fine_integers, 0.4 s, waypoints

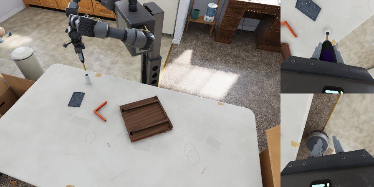R 449 -330 181, 0 0 -100, -1 -100 0, 35. L 486 17 285, 0 1 -100, -12 -99 -1, 33. Base. Camera 518 1207 1166, -26 -59 -76, -92 39 1
44947,-33044,18133,31396,-90,-34,3522,48615,1746,28502,-31280,1934,23,3312,0,0,0

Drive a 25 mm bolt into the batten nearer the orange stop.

45864,-31736,18176,31407,315,-27,3522,48565,3163,28592,-31372,1534,8,26,0,-1,450
